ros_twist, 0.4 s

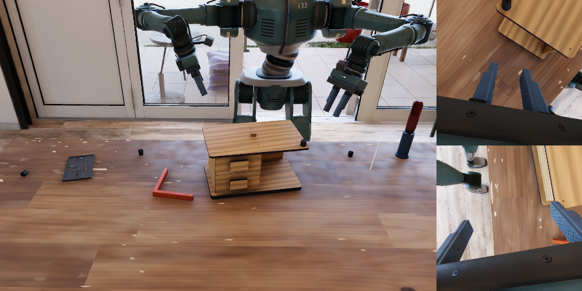R 400 -305 277, -6 37 -93, 98 18 0, 110. L 525 114 247, 22 -37 -90, -87 -50 0, 32. Base. Camera 1563 -218 753, -85 -2 -53, -3 100 0

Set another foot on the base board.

right_twist: {linear: {x: 0.000, y: 0.000, z: 0.000}, angular: {x: 0.00, y: 0.00, z: 0.00}}
right_gripper: {position: 0.110}
left_twist: {linear: {x: -0.133, y: 0.142, z: -0.051}, angular: {x: 0.58, y: 0.43, z: 0.41}}
left_gripper: {position: 0.032}
cmd_vel: {linear: {x: 0.000, y: 0.000}, angular: {z: 0.000}}
